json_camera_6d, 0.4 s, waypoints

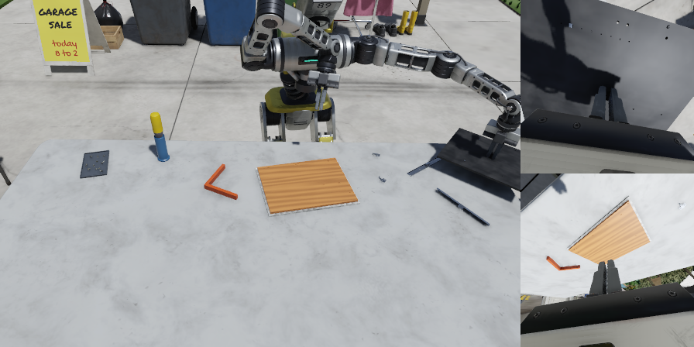R 213 -241 1416, -16 97 16, 96 19 -20, 4. L 852 -71 1437, 0 75 66, 77 43 -48, 8. Base. Camera 978, 0 -75 -66
{"right": {"position": [0.213, -0.241, 1.416], "rotation": [0.230, -0.126, 0.965, 0.961, 0.189, -0.204], "gripper": 0.004}, "left": {"position": [0.852, -0.071, 1.437], "rotation": [0.644, -0.503, 0.577, 0.765, 0.428, -0.481], "gripper": 0.008}, "base": [0.000, 0.000, 0.000]}

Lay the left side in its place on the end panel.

{"right": {"position": [0.213, -0.242, 1.416], "rotation": [0.230, -0.126, 0.965, 0.961, 0.189, -0.204], "gripper": 0.007}, "left": {"position": [0.702, -0.070, 1.413], "rotation": [0.475, -0.580, 0.662, 0.880, 0.313, -0.357], "gripper": 0.000}, "base": [0.000, 0.000, 0.000]}
